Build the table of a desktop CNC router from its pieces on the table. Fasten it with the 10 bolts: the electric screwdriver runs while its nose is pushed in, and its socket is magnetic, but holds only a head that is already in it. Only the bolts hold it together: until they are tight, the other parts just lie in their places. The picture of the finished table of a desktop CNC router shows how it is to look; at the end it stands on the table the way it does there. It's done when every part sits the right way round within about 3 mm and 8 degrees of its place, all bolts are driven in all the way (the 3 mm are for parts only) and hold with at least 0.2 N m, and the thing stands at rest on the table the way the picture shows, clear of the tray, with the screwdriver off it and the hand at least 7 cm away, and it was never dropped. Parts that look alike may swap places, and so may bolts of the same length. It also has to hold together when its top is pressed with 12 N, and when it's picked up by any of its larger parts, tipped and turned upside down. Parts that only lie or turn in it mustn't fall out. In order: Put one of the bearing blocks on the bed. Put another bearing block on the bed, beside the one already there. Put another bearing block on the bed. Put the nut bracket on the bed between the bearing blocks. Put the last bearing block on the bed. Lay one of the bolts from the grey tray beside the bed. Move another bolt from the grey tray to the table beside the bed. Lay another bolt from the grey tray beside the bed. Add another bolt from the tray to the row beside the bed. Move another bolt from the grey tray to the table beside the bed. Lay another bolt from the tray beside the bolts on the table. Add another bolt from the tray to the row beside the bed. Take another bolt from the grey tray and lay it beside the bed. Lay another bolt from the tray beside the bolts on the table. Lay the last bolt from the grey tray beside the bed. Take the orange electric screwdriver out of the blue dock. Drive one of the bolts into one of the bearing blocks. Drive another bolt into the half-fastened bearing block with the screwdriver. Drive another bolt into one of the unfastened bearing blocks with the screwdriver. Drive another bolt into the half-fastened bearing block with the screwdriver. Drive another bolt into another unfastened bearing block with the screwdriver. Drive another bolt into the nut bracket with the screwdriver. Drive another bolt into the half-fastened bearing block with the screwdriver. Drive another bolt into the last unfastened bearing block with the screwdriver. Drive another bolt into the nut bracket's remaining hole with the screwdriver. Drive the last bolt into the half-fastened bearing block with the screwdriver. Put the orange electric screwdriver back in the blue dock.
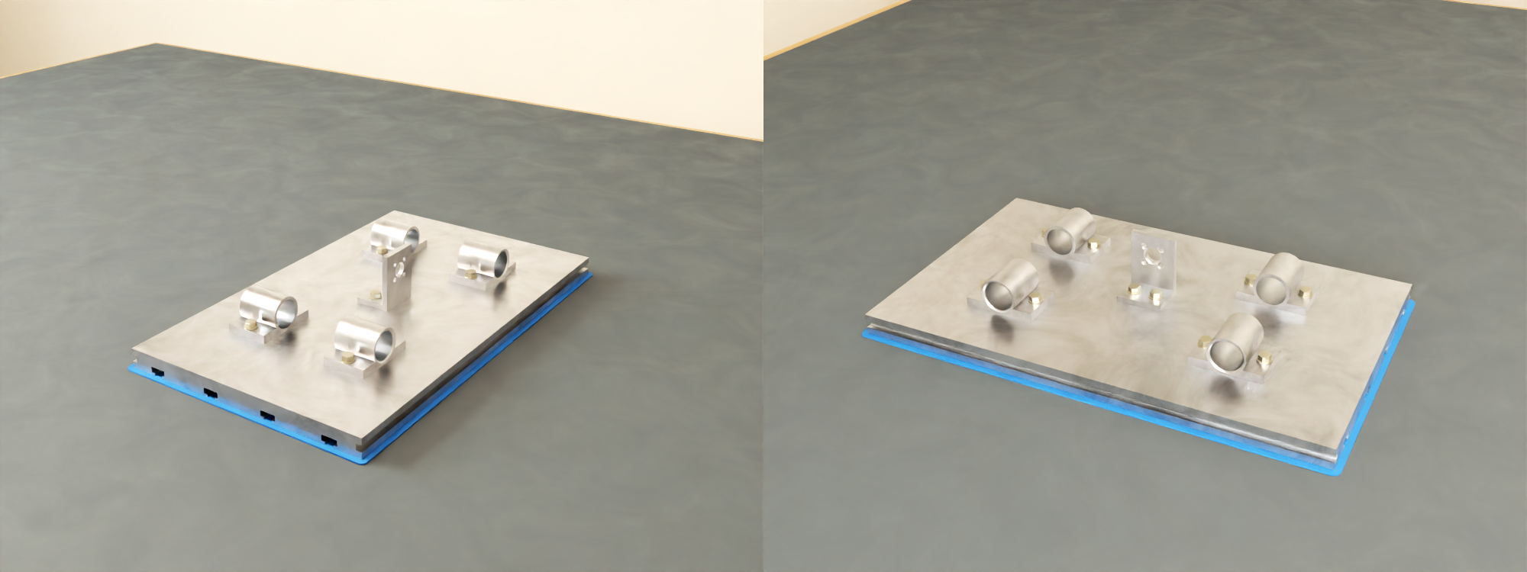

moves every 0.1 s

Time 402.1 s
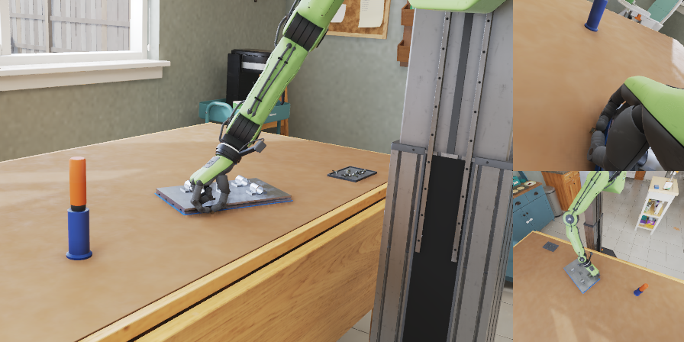C514 R480618594507599486414499449000t518537606i519556608m507544563r490543556e531508624

Rt499499500m500498507r500497506
Rm500499507r500498506
Rm499500506r500499505
Rm499501504r500500504
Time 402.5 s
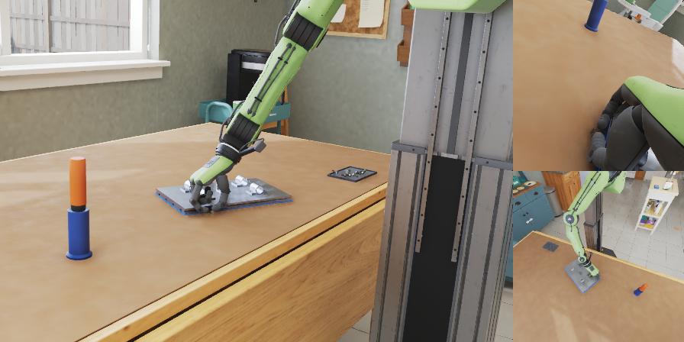C514 R480618594507599486414499449000t518536606i518559608m507542572r490540563e531508624

hold
hold
hold
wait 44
R499496499
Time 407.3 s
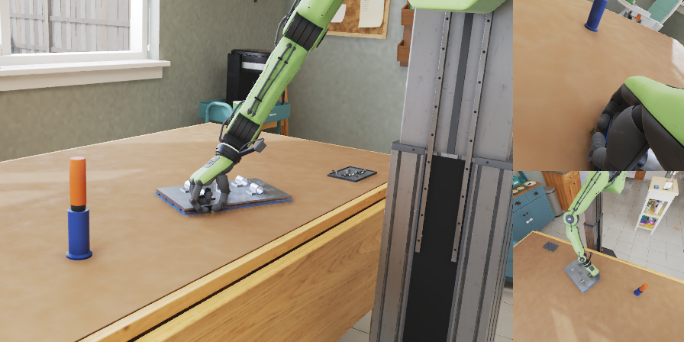C514 R480618594507599486414499449000t518536606i518559608m506543573r490540566e531508624

R499492498500499499500
R500487496500498498500
R502484493500497498500t500498500i500502500
R503481489499496497500
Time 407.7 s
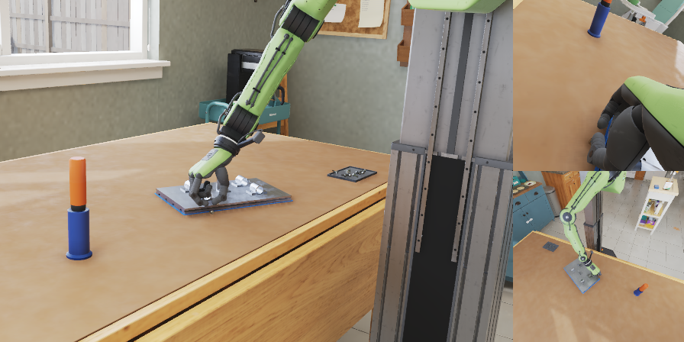C514 R480613592510599486415501447001t518535606i518559608m506543573r490540566e529503627

R506480486499495497500t500498500m500500501
R508481485499495497500
R508482486499495497500
R508485488499496497500
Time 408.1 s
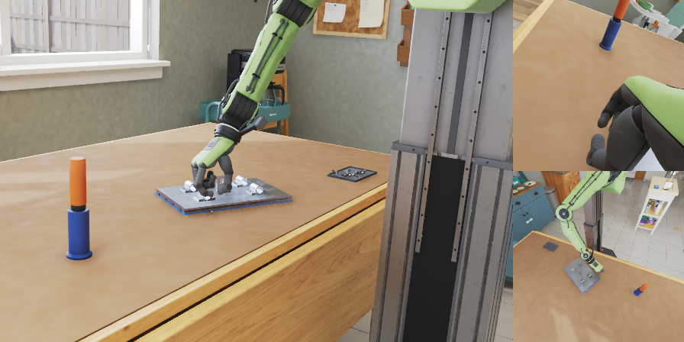C514 R483604585516598486420505440003t517534606i518561608m506543574r490540566e524495631

R509488489499496497500
R507492493
hold
R501499499
hold
R500500500
